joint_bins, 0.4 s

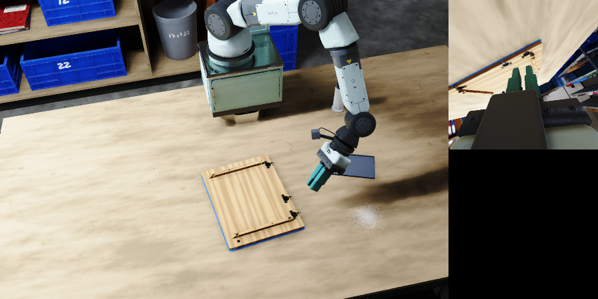R joints -38 61 -8 92 -49 48 -13, 496 110 89, 26 -62 -74, 96 5 29, 11. Camera 1352 -247 1173, -70 9 -71, 18 98 -6

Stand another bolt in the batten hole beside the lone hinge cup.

141 107 144 148 162 88 167 30
